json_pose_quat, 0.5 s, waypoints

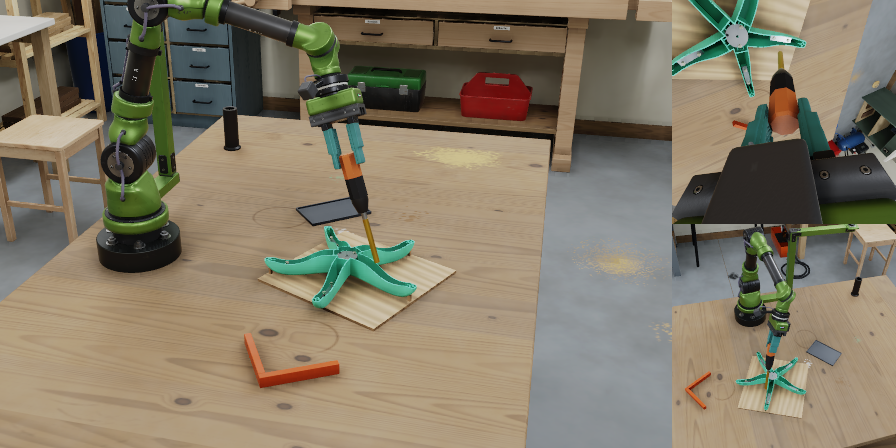R 449 -6 254, 32 -31 -89, 94 4 33, 31. Camera 788 -1380 809, -23 87 -44, 97 25 -1
{"arm": {"position": [0.449, -0.006, 0.254], "rotation": [0.232, 0.693, 0.682, 0.006], "gripper": 0.031}}

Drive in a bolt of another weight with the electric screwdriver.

{"arm": {"position": [0.416, -0.009, 0.249], "rotation": [0.163, 0.690, 0.698, -0.094], "gripper": 0.021}}
